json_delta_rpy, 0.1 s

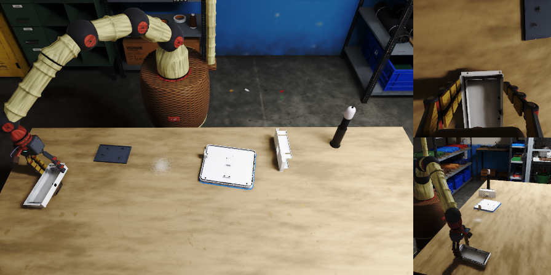R 588 -475 803, 4 26 -97, 18 95 26, 88. Base. Camera 1373 171 1893, -66 0 -75, 0 100 0

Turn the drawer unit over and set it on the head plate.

{"arm": {"rotation": {"roll": 0.2, "pitch": 0.0, "yaw": -0.2}, "grip": 0.37}}
